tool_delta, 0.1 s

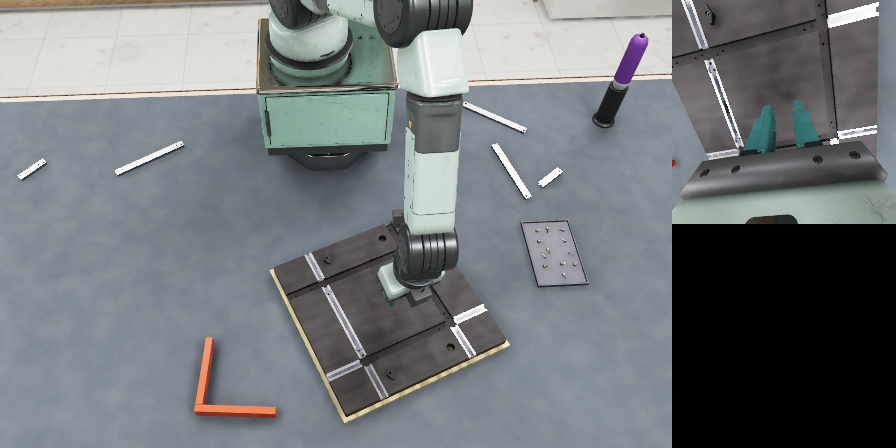R 109 1001 572, -9 97 22, 92 0 40, 26. Camera 1071, 0 81 58, 100 0 0

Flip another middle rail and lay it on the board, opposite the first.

R499552499499511501500
